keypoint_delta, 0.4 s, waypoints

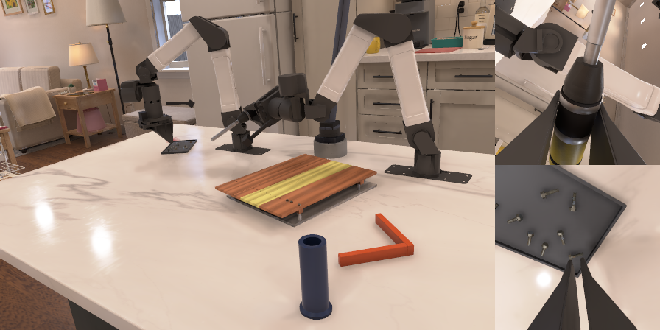R -305 364 1415, -2 100 -1, 54 0 -84, 8. L -21 256 1216, -48 4 88, -35 -93 -15, 32. Camera 411, -3 32 95, 100 10 0

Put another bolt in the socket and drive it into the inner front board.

R502516517 L500500499501504501498495500
